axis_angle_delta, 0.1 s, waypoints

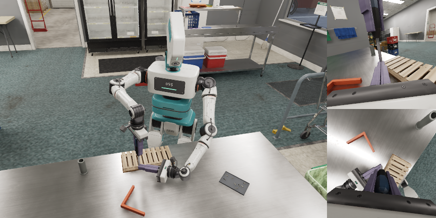R 569 -49 194, 0 0 -100, -64 -77 0, 30. L 570 -41 70, 0 -99 -13, -100 0 0, 1. Base. Camera 1360 302 1035, -80 -22 -55, -28 96 3

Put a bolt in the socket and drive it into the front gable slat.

right position: 0.0 0.0 0.0; rotation: 0.16 -0.33 0.93 0.7; gripper: 0.0
left position: 0.0 0.0 0.0; rotation: -0.76 0.64 -0.08 0.3; gripper: 0.9
base: 0.0 0.0 0.0
